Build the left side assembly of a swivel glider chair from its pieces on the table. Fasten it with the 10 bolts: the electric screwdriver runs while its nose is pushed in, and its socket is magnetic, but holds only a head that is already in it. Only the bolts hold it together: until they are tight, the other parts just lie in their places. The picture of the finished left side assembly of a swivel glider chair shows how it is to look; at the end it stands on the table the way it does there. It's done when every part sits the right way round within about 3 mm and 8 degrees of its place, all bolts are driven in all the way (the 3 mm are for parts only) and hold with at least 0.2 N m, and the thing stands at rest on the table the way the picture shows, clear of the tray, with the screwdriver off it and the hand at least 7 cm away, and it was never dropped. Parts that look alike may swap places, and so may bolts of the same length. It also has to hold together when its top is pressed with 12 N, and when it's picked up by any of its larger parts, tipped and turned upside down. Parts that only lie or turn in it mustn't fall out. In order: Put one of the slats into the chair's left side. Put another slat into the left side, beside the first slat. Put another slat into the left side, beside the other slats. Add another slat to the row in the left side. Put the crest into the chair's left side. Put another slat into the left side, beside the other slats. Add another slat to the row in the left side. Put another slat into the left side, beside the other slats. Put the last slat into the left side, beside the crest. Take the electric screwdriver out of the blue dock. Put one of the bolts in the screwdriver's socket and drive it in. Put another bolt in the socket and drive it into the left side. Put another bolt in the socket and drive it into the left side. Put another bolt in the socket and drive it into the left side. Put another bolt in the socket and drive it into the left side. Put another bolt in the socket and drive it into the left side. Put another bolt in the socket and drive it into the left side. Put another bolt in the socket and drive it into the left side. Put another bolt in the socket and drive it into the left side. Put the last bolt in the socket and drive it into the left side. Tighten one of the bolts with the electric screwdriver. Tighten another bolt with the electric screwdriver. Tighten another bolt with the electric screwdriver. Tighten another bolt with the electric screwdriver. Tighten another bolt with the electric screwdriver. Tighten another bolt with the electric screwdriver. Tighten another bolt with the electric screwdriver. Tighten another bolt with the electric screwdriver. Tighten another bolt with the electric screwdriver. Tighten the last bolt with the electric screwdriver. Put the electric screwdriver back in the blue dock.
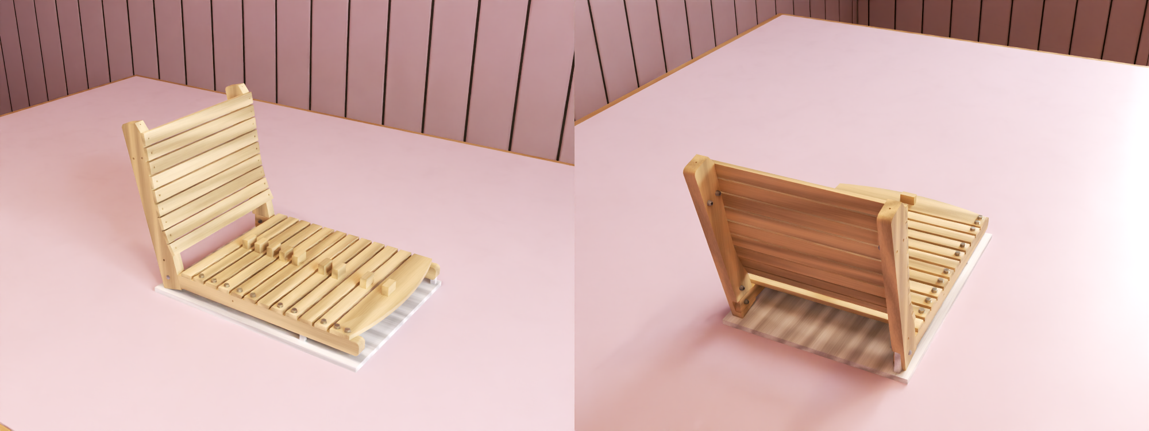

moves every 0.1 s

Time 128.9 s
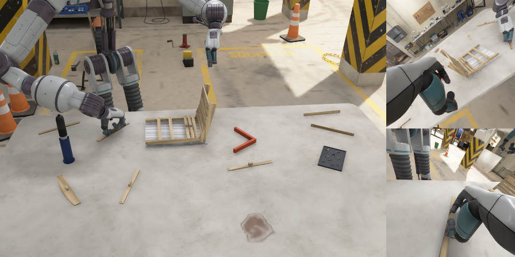C533 R411742615494599511567496575007t524538633i526577635m509554593e298666623 L524684675500600500501500600015t524467633i526418635m509445593e526659811

Ri501495500
Rt500501500i501495500
Rt500499500i500499499
Rt500501499i500498498m500500498
Rt500504498i500497497m500499496
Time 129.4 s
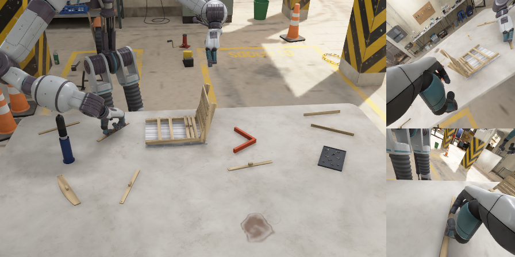C533 R411742616494599511567496575005t524538633i527574635m509554592e298666623 L524684675500600500501500600015t524467633i526418635m509445593e526659811

Rt501504498i501496498
Rt501505499i501495499m500500496
Rm500500496
Rm500500496
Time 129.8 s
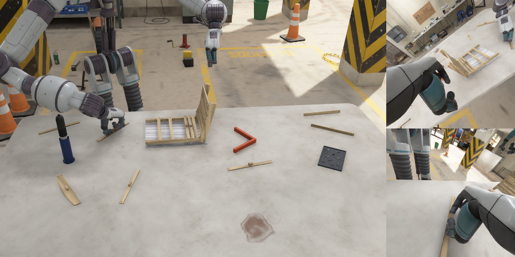C533 R411742616494599511567496574004t524539633i527573635m509554587e298666623 L524684675500600500501500600015t524467633i526418635m509445593e526659811

Rt501506498i501494498m500500496
Rm500500496
Rm500500496
hold
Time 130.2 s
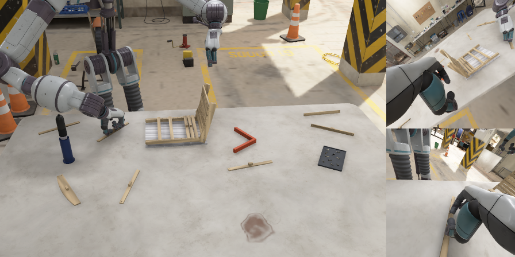C533 R411742616494599511567496574003t524539633i527573635m509554582e298666623 L524684675500600500501500600015t524467633i526418635m509445593e526659811

Rm500501498
hold
Rm500502498
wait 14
R500494500500501500500t500505499i500495498
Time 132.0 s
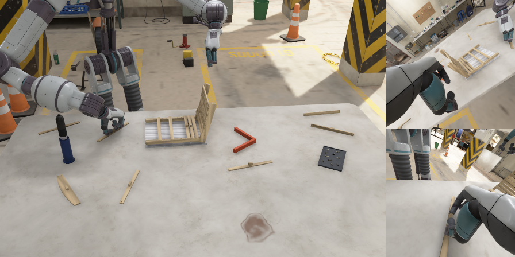C533 R411742616494599511567496574004t524539633i527573635m509556578e298666623 L524684675500600500501500600015t524467633i526418635m509445593e526659811

R500483499500504500500
R501472497500508500500i501496498
R502465496500513500500
R507466494500517500500t501504498
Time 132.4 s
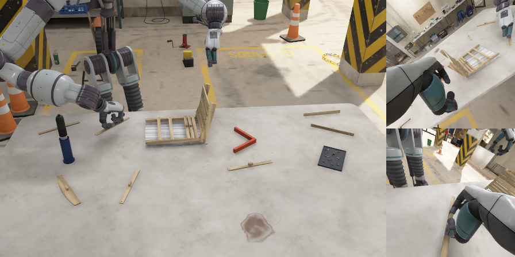C533 R412731615495599512575496566005t524540633i527573636m509556578e294660622 L524684675500600500501500600015t524467633i526418635m509445593e526659811

R513472489500518500500e492494502
R517480485501518500500
R518485482501518499500
R519489481500518499500i500496498
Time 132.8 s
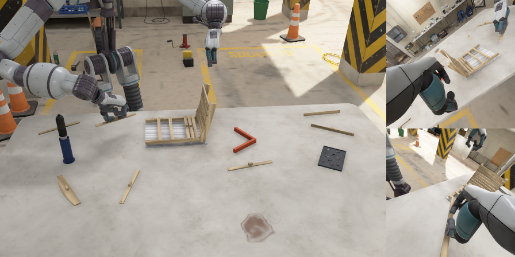C533 R418722609498599514590496543005t524539633i527573636m509556578e292659623 L524684675500600500501500600015t524467633i526418635m509445593e526659811

R519492480500518500500
R519495480500518500500
R519497480499518500500
R519498481499518499500
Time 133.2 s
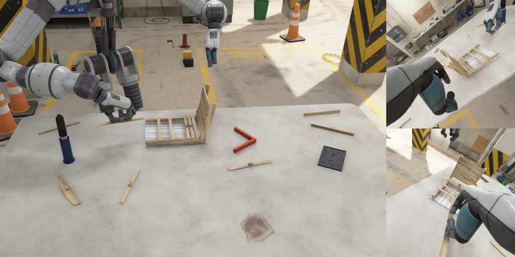C533 R427719600501599514598497517005t524539633i527573635m509556578e296662623 L524684675500600500501500600015t524467633i526418635m509445593e526659811

R518498481499518499500
R518499482499518500500
R519499483499518500500
R520500485499518500500
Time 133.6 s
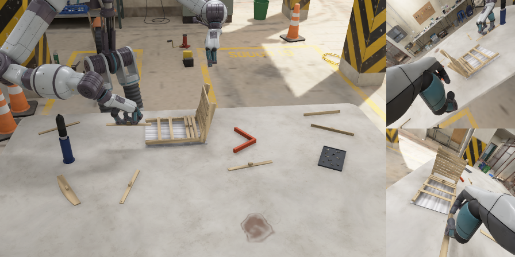C533 R435718592505599513599497490005t524539633i527573635m509556578e300668624 L524684675500600500501500600015t524467633i526418635m509445593e526659811

R521500487499518500500
R522501490499518500500
R523501493499518500500
R523501495499518500500
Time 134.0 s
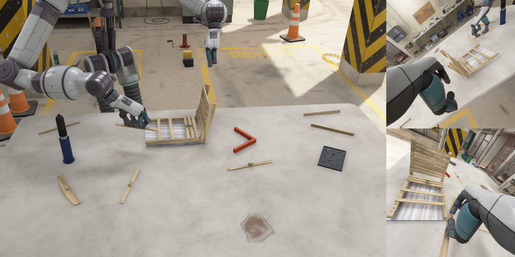C533 R444718587508599512593497464005t524539633i527573635m509556578e309676627 L524684675500600500501500600015t524467633i526418635m509445593e526659811

R524501497499518500500
R524501500499518500500
R524500503499518500500
R524501507499518500500
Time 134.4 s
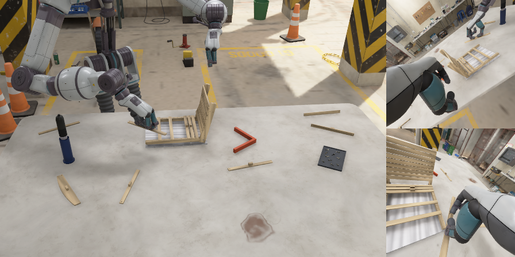C533 R453718586511599510582497443005t524539633i527573635m509556578e321687634 L524684675500600500501500600015t524467633i526418635m509445593e526659811

R524501510499518500500
R524501512499519501500
R524500514499519501500
R523500516499518501500
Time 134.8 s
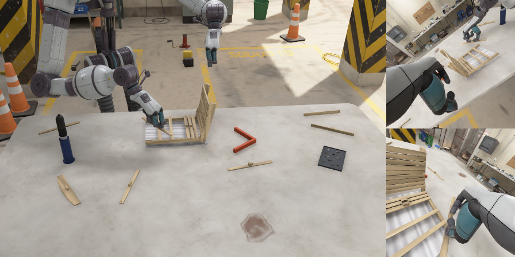C533 R465718590514599506560497420005t524539633i527573635m509556578e336697645 L524684675500600500501500600015t524467633i526418635m509445593e526659811

R522500518499518501500
R522500520499518500500
R523501522499518500500
R524503523500518501500e538510522
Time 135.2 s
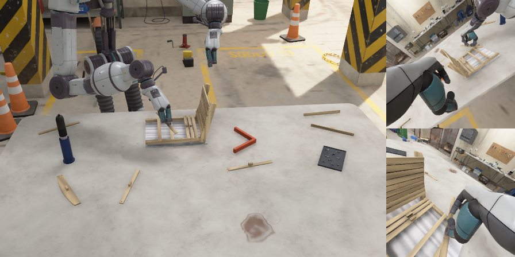C533 R473718597516599503540496408005t524539633i527573635m509556578e353704657 L524684675500600500501500600015t524467633i526418635m509445593e526659811

R526504524500518501500e534503505
R527507524499518501500e531499494
R528510523499517501500e531496490
R523516520500515501500e527497496
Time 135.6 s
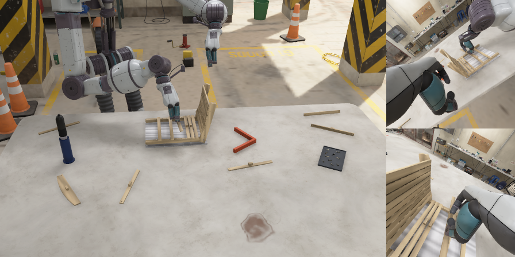C533 R484720607516599498513496401005t524539633i527573635m509556578e366704657 L524684675500600500501500600015t524467633i526418635m509445593e526659811

R516521514500511500500
R509524510501506500500
R503520505
R501512501
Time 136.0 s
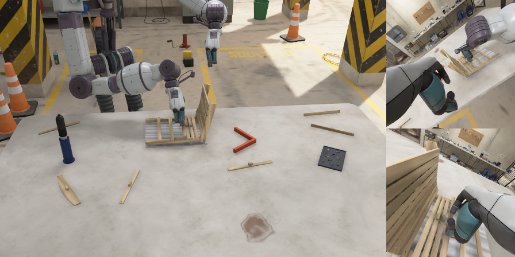C533 R491730612515599497499497400005t524539633i527573635m509556578e371705661 L524684675500600500501500600015t524467633i526418635m509445593e526659811

R499508500
R500504500
R500502500e498499497
R500501500
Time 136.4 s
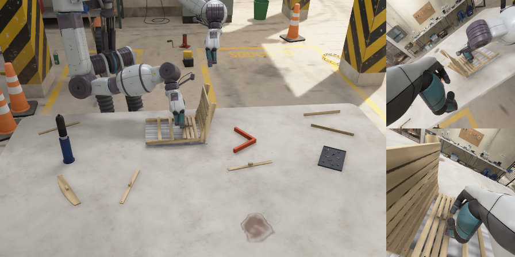C533 R491732612515599497499497400005t524539633i527573635m509556578e371705661 L524684675500600500501500600015t524467633i526418635m509445593e526659811

R500501500
hold
hold
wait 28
R500501501
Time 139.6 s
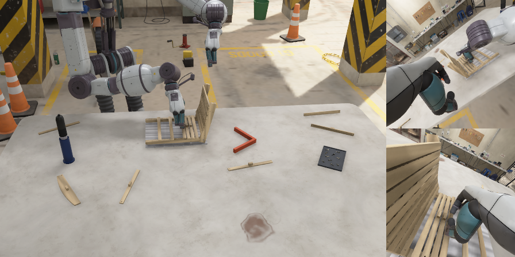C533 R491733612515599497499497400005t524539633i527573635m509556578e370705661 L524684675500600500501500600015t524467633i526418635m509445593e526659811

R499502501500499500500
R499502501t501504499
R499502500
Re499499495
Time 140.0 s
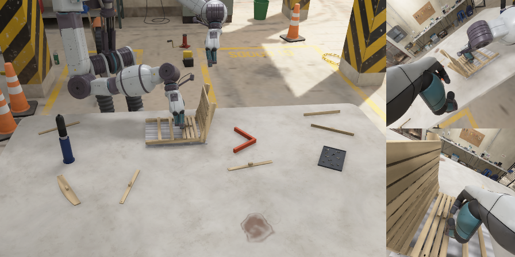C533 R490733613515599497500497400005t524539633i527573635m509556578e370705661 L524684675500600500501500600015t524467633i526418635m509445593e526659811

R500501499e498497489
R500501499e497496487
R499501499t501505498e497496488
R499502500
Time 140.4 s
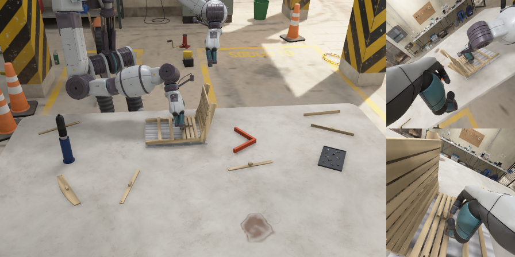C533 R490734612515599497500496400005t525539633i527573635m509556578e369704656 L524684675500600500501500600015t524467633i526418635m509445593e526659811

R500502501
hold
R500501500t501504499
hold
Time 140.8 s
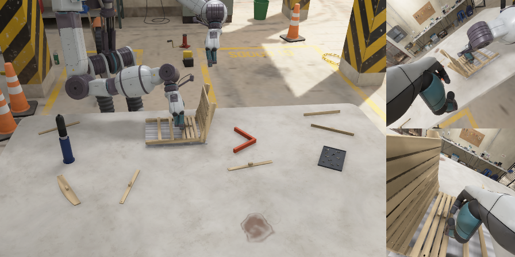C533 R490734612515599497500497400005t525539633i527573635m509556578e368704656 L524684675500600500501500600015t524467633i526418635m509445593e526659811

hold
hold
hold
hold
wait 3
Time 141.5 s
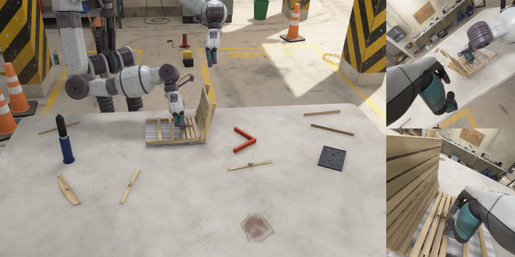C533 R490734612515599497500497400005t525539633i527573635m509556578e368704656 L524684675500600500501500600015t524467633i526418635m509445593e526659811

Rt500504499
hold
hold
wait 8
R500500500
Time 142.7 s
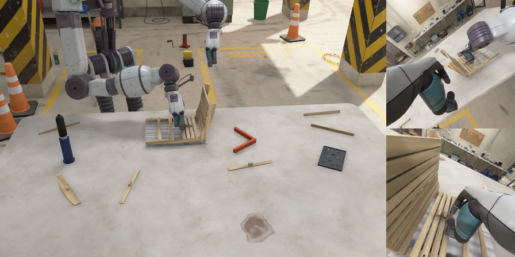C533 R490734612515599497500497400005t524539633i527573635m509556578e368704656 L524684675500600500501500600015t524467633i526418635m509445593e526659811

R500500501
R501500501t501505498
R501500501
hold
